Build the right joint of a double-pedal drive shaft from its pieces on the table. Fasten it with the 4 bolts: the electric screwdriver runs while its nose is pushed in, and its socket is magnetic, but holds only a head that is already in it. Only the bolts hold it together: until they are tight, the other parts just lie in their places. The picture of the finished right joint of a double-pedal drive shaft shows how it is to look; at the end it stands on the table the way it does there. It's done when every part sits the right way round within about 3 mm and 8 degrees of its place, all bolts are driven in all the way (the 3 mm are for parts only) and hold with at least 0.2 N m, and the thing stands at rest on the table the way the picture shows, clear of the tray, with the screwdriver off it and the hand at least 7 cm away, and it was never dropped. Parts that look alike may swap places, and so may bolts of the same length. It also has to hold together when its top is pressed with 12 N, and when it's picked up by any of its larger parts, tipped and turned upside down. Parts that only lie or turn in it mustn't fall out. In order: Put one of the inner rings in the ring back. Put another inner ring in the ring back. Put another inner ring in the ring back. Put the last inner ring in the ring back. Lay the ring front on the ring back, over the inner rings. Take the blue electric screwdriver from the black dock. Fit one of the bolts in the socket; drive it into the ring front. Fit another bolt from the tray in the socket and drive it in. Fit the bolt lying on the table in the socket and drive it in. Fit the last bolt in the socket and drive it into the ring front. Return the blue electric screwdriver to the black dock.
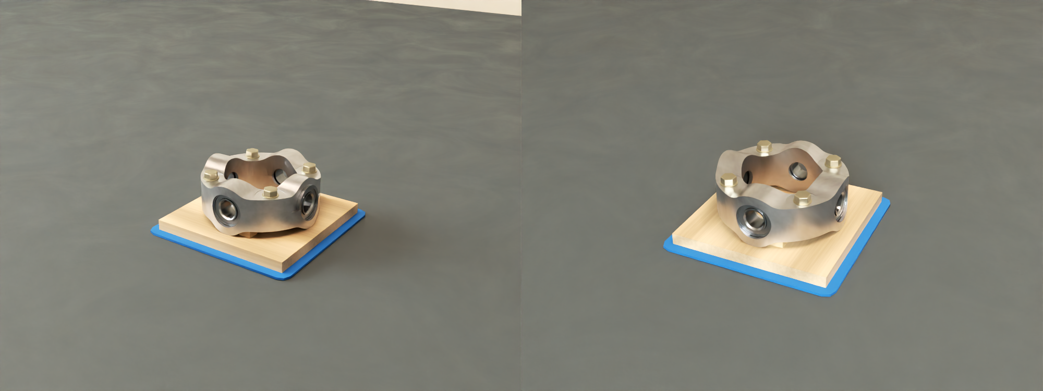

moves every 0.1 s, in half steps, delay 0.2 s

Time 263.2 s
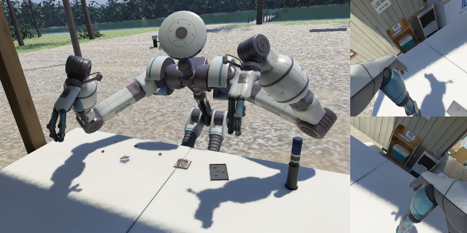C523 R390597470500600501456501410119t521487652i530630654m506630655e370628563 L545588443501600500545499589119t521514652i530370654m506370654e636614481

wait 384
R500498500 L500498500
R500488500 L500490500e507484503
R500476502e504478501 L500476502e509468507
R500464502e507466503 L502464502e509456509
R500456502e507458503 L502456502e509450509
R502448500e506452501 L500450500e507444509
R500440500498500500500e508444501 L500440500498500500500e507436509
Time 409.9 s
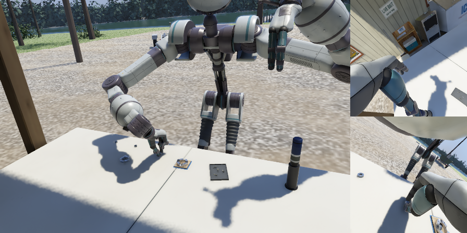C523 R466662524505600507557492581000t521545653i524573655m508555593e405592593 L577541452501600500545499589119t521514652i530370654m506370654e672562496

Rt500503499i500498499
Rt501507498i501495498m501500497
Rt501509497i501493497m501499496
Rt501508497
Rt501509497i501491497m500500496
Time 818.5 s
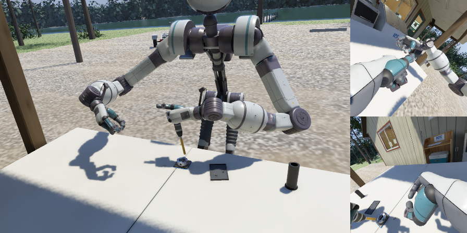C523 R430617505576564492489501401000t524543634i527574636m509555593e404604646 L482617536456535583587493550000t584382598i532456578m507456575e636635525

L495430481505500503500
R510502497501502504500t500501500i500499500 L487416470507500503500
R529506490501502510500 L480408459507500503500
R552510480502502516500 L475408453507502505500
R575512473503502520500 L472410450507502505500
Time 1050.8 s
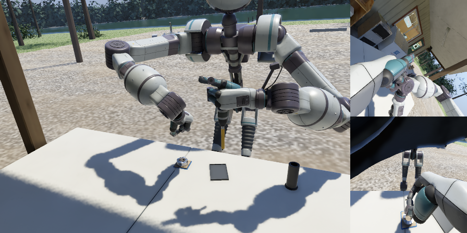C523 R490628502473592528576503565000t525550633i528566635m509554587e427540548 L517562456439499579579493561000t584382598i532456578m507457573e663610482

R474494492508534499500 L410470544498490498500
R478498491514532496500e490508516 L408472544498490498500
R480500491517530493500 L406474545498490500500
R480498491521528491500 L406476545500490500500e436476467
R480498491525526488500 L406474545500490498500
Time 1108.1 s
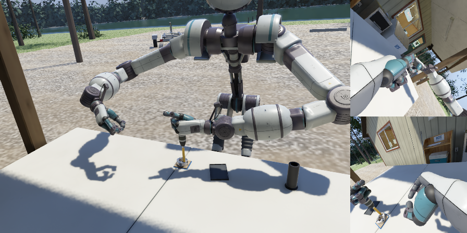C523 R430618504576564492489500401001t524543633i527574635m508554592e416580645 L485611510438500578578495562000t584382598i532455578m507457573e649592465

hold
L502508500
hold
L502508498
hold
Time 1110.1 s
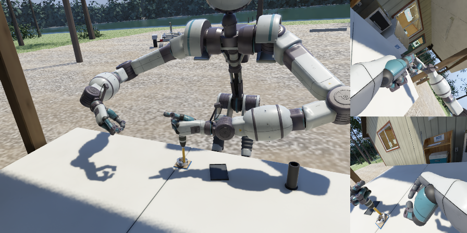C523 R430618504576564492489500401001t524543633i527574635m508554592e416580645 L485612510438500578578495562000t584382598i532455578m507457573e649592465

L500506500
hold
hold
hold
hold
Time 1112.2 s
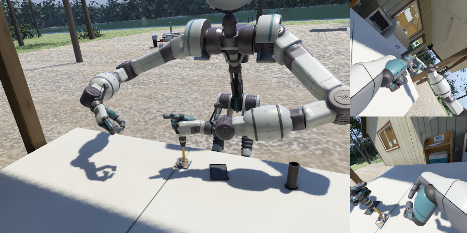C523 R430618504576564492489500401001t524543633i527574635m508554592e416580645 L485612510438500578578495562000t577379598i532455578m507457573e649592465

Lt496498499
Lt495498499
Lt495498499
Lt496498499
Lt497499499
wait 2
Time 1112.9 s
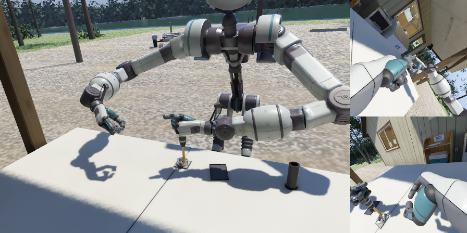C523 R430618504576564492489500401001t524543633i527574635m508554592e416580645 L485612510438500578578495562000t573377596i532455578m507457573e649592465

hold
Lt499500500
hold
L502500498
L496500503498500498500
L486508514491500493500
L478516530486500488500
L475520536482500485500
L475524536479500483500
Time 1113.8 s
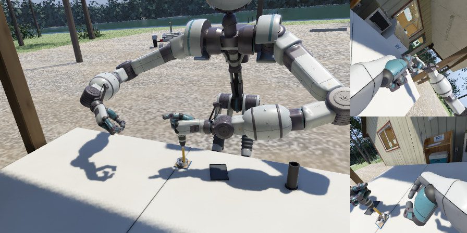C523 R430618504576564492489500401001t524543633i527574635m508554592e416580645 L483613513438506578578495562000t571377596i532455578m507457573e648597468

L475528536477500483500
L476528532480498485500
L479526523484498486500
L484518517488498490500
L491506507
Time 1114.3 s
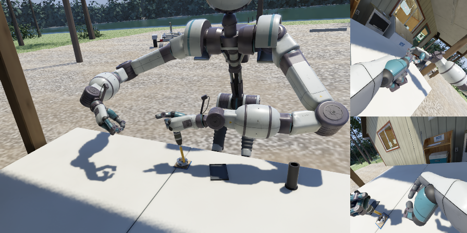C523 R430618504576564492489500401001t524543633i527574635m508554592e416580645 L478620521441528576578495563000t571377596i532456578m507457573e643611475

L496496503
L498490500
L496482503
L493470507
L493472509498500498500
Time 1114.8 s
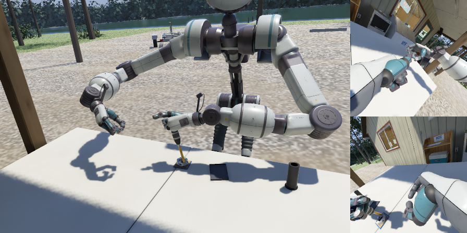C523 R430618503576564492489500401001t524543633i527574635m508554592e416580644 L475621523442534574577495563000t571377596i532455578m507457573e639614477

L497484507
hold
hold
hold
hold
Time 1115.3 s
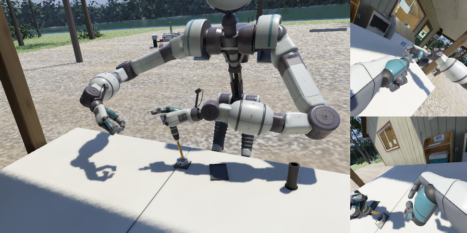C523 R430618504576564492489500401001t524543633i527574635m508554592e416580645 L474616525442534574577495563000t571377596i532455578m507457573e637614477

L500500500
hold
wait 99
L500490500
L498472498500502500500
L501450492
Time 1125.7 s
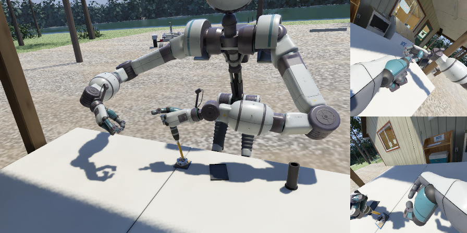C523 R430618504576564492489500401001t524543633i527574635m508554592e416580645 L474616525442534574577495563000t571377596i532455578m507457573e637614477

L507434479500504500500e500448462
L511422468502506500500
L514414459502506502500e512410446
L515410453502506502500
L517406453502508502500
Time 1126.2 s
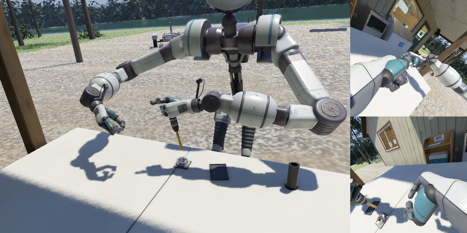C523 R430618504576564492489500401001t524543633i527574635m508554592e416580644 L476598519444531577579494560000t571377596i532455578m507457573e638600467

L519410453502508502500
L525412450502506502500e527408468
L534420444504506501500
L545432435505508503500
L558452431505508503500
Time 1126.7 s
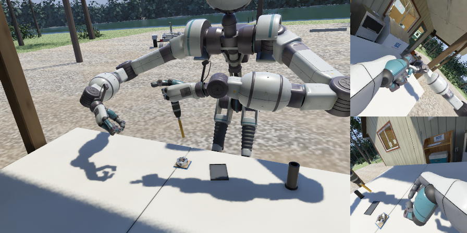C523 R430618504576564492489500401001t524543633i527574635m508554592e416580644 L482575505448527581583494556000t571377596i532455578m507457573e645576458

L571474433505510503500
L577490436505510503500
L580500439505508503500
L580502439506508501500
L580504439506510501500e551522531
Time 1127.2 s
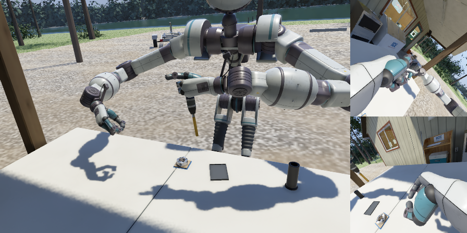C523 R430618504576564492489500401001t524543633i527574635m508554592e416580645 L499567489452522585587495550000t571377596i532455578m507457573e658580463

L580502441504510501500
L583502447504510501500
L586502453506510501500e549504529
L589504456506510501500
L591504460504508501500e549494527
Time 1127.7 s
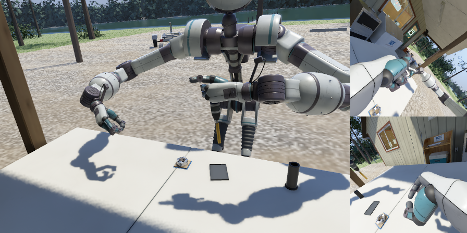C523 R430618504576564492489500401001t524543633i527574635m508554592e416580645 L524567473458516590590494543000t571377596i532455578m507457573e676585473

L592504466504508501500
L595502472506510501500e551486527
L595498474506510501500
L597500473504510499500
L598502479504510499500e535504533
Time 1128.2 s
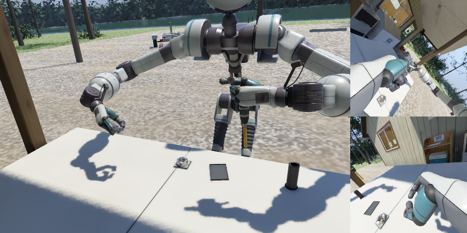C523 R430618504576564492489500401001t524543633i527574635m508554592e416580645 L549567464464510593593495537000t571377596i532455578m507457573e690582481

L599508483506510501500e528528540
L600516491506512501500e523542543
L597526498506512501500e519550548
L593536510506512499500e516558554
L588546521506512499500e513562559
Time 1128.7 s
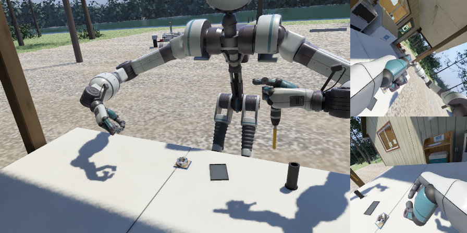C523 R430618504576564492489500401001t524543633i527574635m508554592e416580645 L573568460469505595595495531000t571377596i532455578m507457572e698585490

L583558526506512499500
L568562524506510499500
L552560521
L533556515
L513546506
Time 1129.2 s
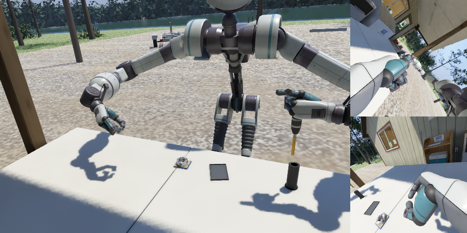C523 R430618504576564492489500401001t524543633i527574635m508554592e416580645 L596582466476499597597494524000t571377596i532455578m507457572e707594507

L502532500
hold
L500504500498502500500
hold
hold
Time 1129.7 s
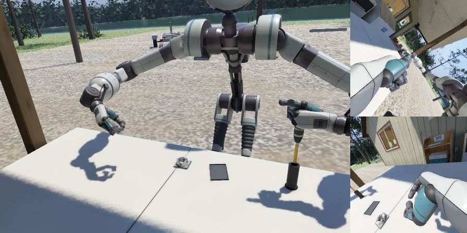C523 R430618504576564492489500401001t524543633i527574635m508554592e416580644 L598589467477499597597494523000t571377596i532455578m507457572e706597508

hold
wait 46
L500500500
L500516500
L498534500496500499500
L500546500
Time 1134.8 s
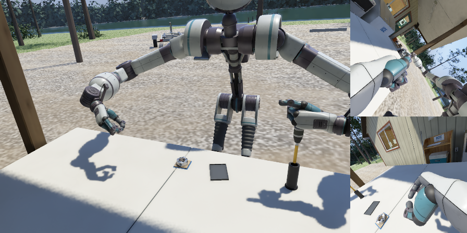C523 R430618504576564492489500401001t524543633i527574635m508554592e416580644 L598591467477499597597494523000t571377596i532455578m507457572e706597508

L502550500
L502552500
L500552500
L498548500
L498544502
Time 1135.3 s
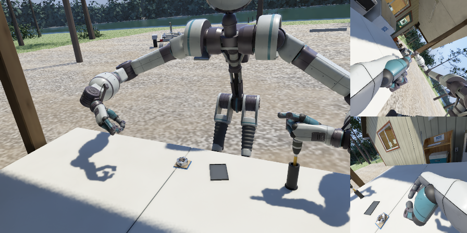C523 R430618504576564492489500401001t524543633i527574635m508554592e416580644 L598604466477500597597494523000t571377596i532455578m507457572e703603510

L498534502
L498522502
L498508500
hold
hold
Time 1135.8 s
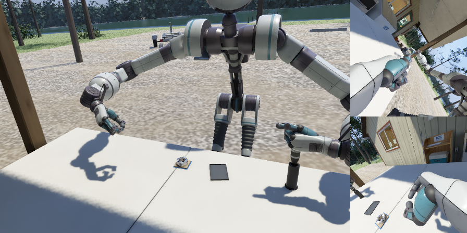C523 R430618504576564492489500401001t524543633i527574635m508554592e416580644 L598612467477500597597494523000t571377596i532455578m507457572e701607511

hold
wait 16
L500502500
L500506500
L500508500
L500506500
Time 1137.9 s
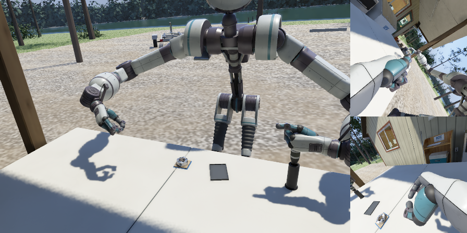C523 R430618504576564492489500401001t524543633i527574635m508554592e416580644 L598612467477500597597494523000t571377596i532455578m507457572e701607511

L500504500
L500506500
L500508500
L500508500
L500506500
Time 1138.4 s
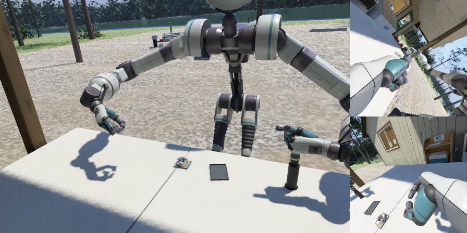C523 R430618504576564492489500401001t524543633i527574635m508554592e416580644 L598615467477500597597494523000t571377596i532455578m507457572e700608511

L500504500
L500502500
hold
L500500500
hold
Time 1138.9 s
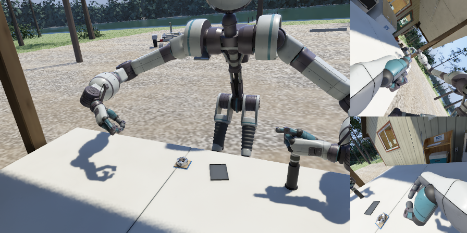C523 R430618504576564492489500401001t524543633i527574635m508554592e416580644 L598616467477500597597494523000t571377596i532455578m507457572e700608511

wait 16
L500500500500500500500i500498495m501497496
Lt503501501i500495510m501496514
Lt509503502i500477537m500479544
Lt511504502i501448549m500444562
Li502451537m501442548
Lt505502501i502466515m501465519
Li500486503m499484504
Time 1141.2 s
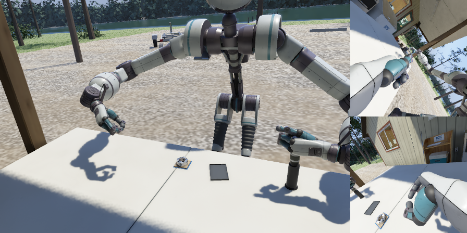C523 R430618504576564492489500401001t524543633i527574635m508554592e416580644 L598616466477500597597494523000t579380598i532435614m507438616e700608511

Li500495501m499494501
hold
hold
L499500496
L493498481
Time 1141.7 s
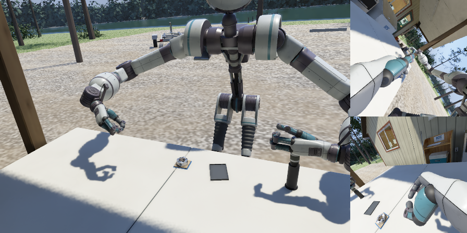C523 R430618504576564492489500401001t524543633i527574635m508554592e416580644 L598616466477500597597494523000t584382599i533400630m507396637e700608511

L484498464
L469498454e458512462
L456498448
L452494447
L454488446
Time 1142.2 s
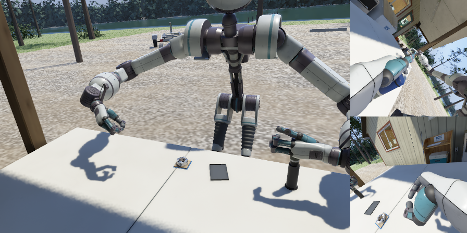C523 R430618504576564492489500401001t524543633i527574635m508554592e416580644 L593616458477500597597494523000t584382599i533400630m507395637e691611504

L465476445
L479468442
L492466445
L500468447
L500474458
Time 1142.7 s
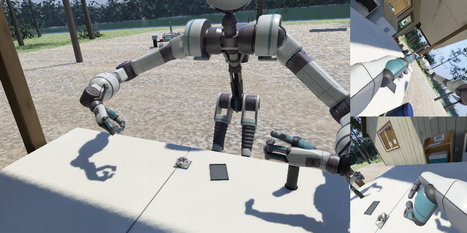C523 R430618504576564492489500401001t524543633i527574635m508554592e416580644 L584611445477500597597494523000t584382599i533400630m507395637e679612494

L498480470e484486476
L500490486
L501496496
hold
hold
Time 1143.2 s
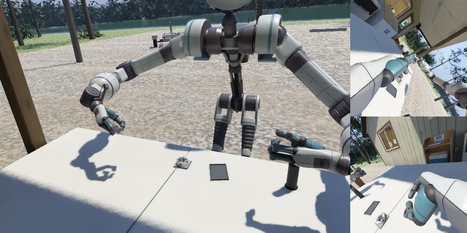C523 R430618504576564492489500401001t524543633i527574635m508554592e416580644 L584605435477500597597494523000t584382599i533400630m507395637e674609487

hold
hold
hold
hold
hold
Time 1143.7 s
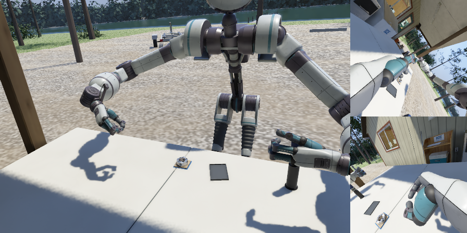C523 R430618504576564492489500401001t524543633i527574635m508554592e416580644 L584605435477500597597494523000t584382599i533400630m507395637e674609487

hold
hold
hold
hold
hold
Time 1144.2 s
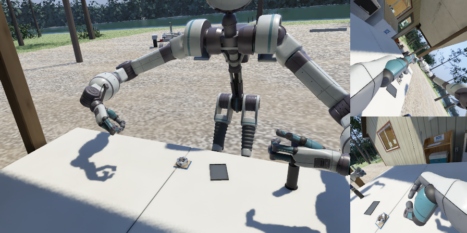C523 R430618504576564492489500401001t524543633i527574635m508554592e416580644 L584605435477500597597494523000t584382599i533400630m507395637e674609487

done
